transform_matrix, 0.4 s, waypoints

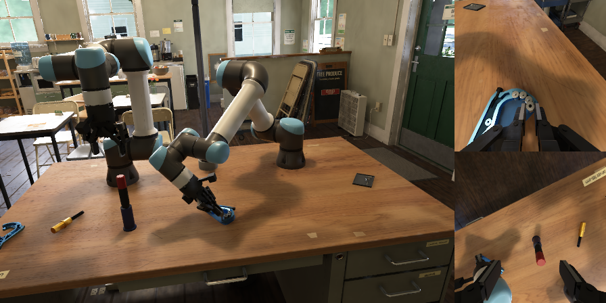R 553 -330 331, 1 0 -100, -42 -91 -1, 85. L 504 -12 58, 15 66 -74, 97 -25 -2, 13. Camera 1472 -83 659, -92 12 -37, 14 99 -4
right matrix: 0.907 -0.421 0.008 0.553 -0.421 -0.907 0.003 -0.330 0.006 -0.006 -1.000 0.331; gripper: 0.085
left matrix: 0.199 0.968 0.152 0.504 0.712 -0.249 0.657 -0.012 0.674 -0.022 -0.739 0.058; gripper: 0.013

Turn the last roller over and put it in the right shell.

right matrix: 0.907 -0.421 0.008 0.552 -0.422 -0.907 0.003 -0.329 0.006 -0.006 -1.000 0.331
left matrix: 0.195 0.968 0.156 0.504 0.712 -0.249 0.657 -0.012 0.675 -0.017 -0.738 0.048; gripper: 0.000
